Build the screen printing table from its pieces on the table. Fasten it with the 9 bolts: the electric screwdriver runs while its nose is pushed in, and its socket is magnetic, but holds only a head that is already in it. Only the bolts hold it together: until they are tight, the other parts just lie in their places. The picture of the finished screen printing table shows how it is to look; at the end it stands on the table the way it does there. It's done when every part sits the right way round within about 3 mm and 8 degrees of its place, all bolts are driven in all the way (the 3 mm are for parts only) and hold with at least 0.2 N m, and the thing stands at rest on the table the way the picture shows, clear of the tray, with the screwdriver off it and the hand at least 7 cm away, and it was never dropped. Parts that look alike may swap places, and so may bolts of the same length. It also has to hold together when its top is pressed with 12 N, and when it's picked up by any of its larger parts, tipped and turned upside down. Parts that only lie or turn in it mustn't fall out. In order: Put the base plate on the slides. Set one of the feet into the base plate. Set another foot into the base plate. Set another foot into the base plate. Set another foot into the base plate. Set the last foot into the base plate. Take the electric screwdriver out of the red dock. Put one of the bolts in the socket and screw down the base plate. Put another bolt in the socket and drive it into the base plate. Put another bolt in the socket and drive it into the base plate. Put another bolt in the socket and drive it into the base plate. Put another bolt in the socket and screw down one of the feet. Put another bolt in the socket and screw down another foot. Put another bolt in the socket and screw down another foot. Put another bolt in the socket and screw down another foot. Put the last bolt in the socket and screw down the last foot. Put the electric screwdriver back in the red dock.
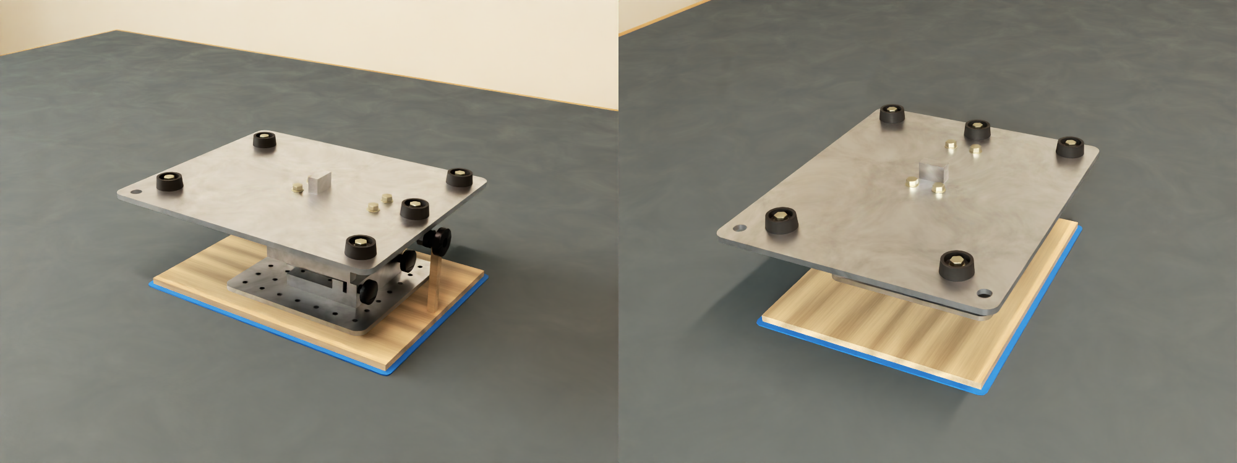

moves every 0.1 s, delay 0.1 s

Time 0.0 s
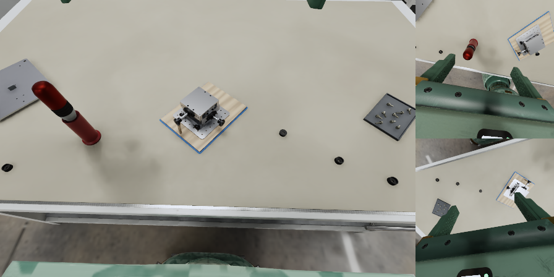C559 R537526295503600501400503498110e600489276 L433537331502600502600499492110e385498278

R500500499 L500499499
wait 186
B500506500
B500518500
B500531500
B500541500
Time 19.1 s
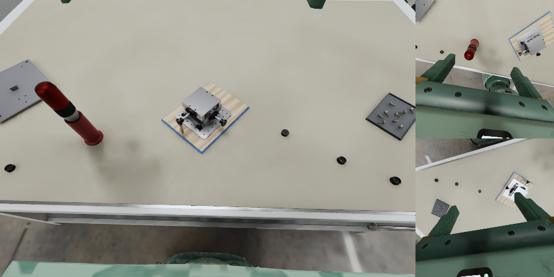C559 R537527295502600501400502498110e599489276 L432536331501600502600499492110e384498278

B500546500
B500546499
B500541499
B500530500
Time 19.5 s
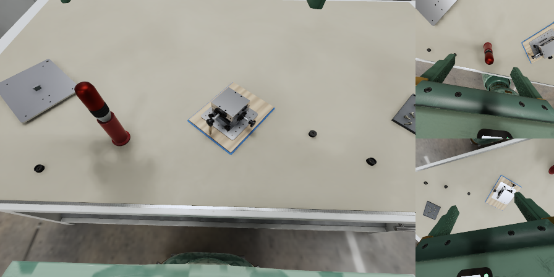C559 R537526295503600501400503498110e600489276 L433537331502600502600499492110e385498278

B500517500
hold
hold
hold
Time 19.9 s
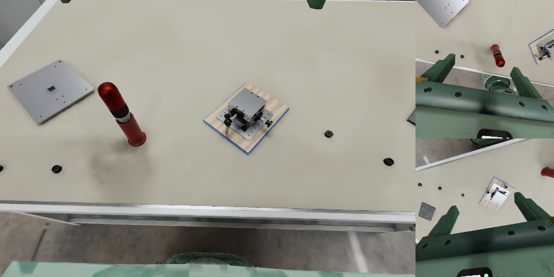C559 R537526295503600501400503498110e600489276 L433537331502600502600498492110e385498278

L499500500
hold
hold
hold
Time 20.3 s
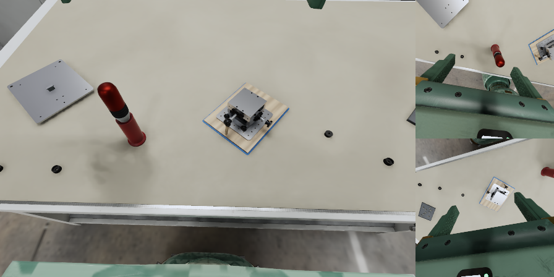C559 R537526295503600501400503498110e600489276 L433537331502600502600499492110e385498278

hold
hold
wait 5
L500500500500500500460
L496504501500495500460
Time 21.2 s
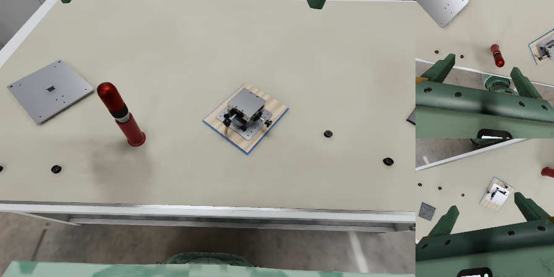C559 R537526295503600501400503498110e600489276 L433537331502600502600499492110e385498278

L491510503500487500460
L483518509500478500460
L476525514500470500466
L472528515500466500500
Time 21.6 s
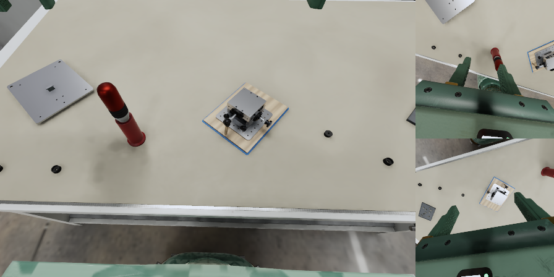C559 R537526295502600501400502498110e600489276 L428541334501600502599499511039e383500277

L471528513501464500500
L471529513501464500500
L471530514500464500500
L472530515500463500500
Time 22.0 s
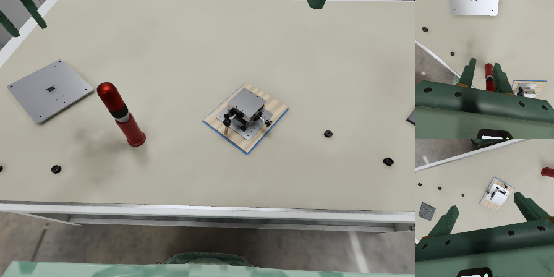C559 R537526295502600501400502498110e600489276 L415554340500600503580498560034e379505276

L472529515501463501500
L472530514501464501500e495518504
L471531515501464500500
L470532516501463500500
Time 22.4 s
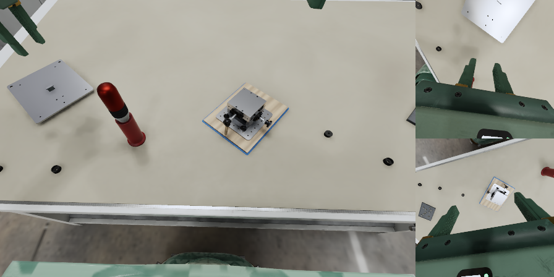C559 R537527295502600501400502498110e600489276 L402568347498600502536499593034e378511278

L470531516501463500500
L471529516501464500500
L471528516501464501500
L472527516500464501500e507518513
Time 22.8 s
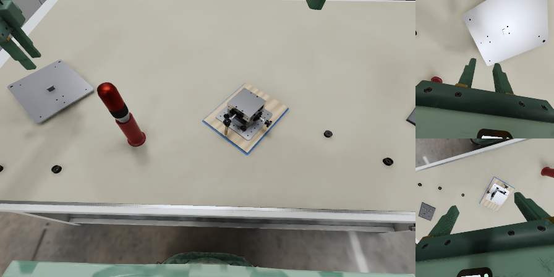C559 R537527295503600501400503498110e600489276 L388582353498600501482499598034e379517281

L474526516501466500500
L478522513501472500500
L484515508501480501500
L491508504501489501500
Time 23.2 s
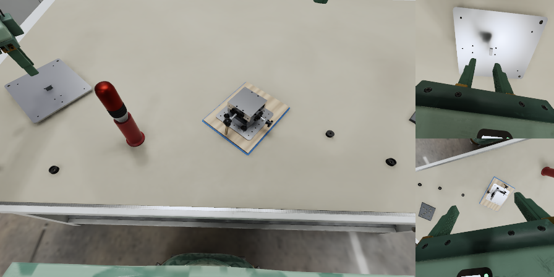C559 R537525294503600500400503498110e600488275 L376592358497600499437499577034e382523286

hold
hold
hold
hold
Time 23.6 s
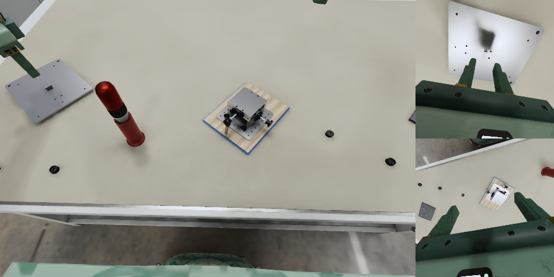C559 R537525294503600500400503498110e600488276 L374594359497600500429498571034e383525288

hold
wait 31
L500501499
L500507500
L500515500
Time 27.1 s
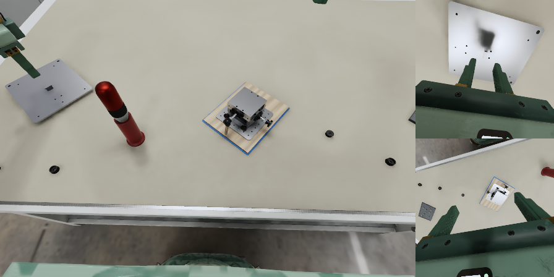C559 R537525294503600501400503498110e600488276 L374595359497600500430498571034e383525288

L500522501
L500525501
L500522501
L500517500
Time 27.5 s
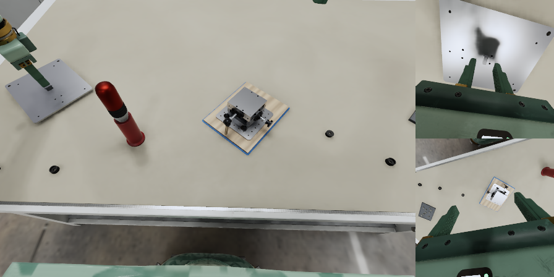C559 R537525294503600501400503498110e600488276 L374604360497600499430498571034e384530290

L500513500
L500512500
hold
L500502499500500500466
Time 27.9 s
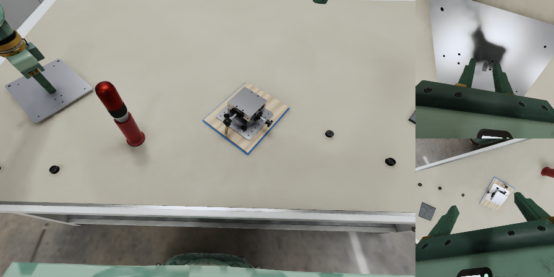C559 R537525294503600501400503498110e600488276 L374611360497600499430498571034e385533291

hold
hold
L500499500
hold
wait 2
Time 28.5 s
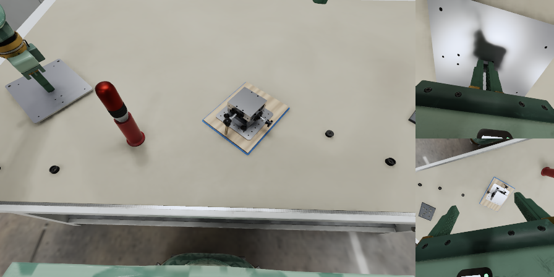C559 R537525294503600501400503498110e600488276 L374611360497600499430498571008e385534291

hold
hold
Le494519494
hold
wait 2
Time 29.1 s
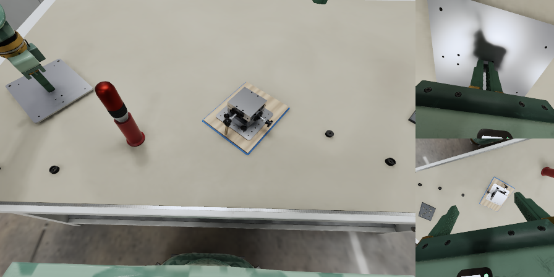C559 R537525294503600500400503498110e600488276 L374611360497600499430498571008e384539290

hold
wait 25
L500498499
L500492500
L500485500
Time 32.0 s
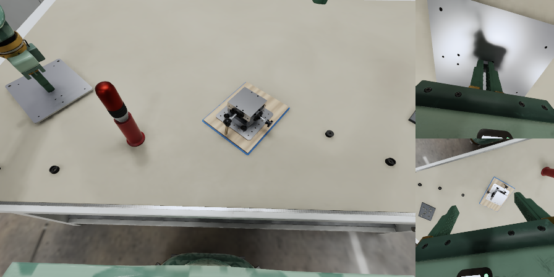C559 R537525294503600500400503498110e600488276 L374611360497600499430498571008e384539289

L503477499
L506472497500502500500
L511466493500505500500
L517461490501507500500e489478488
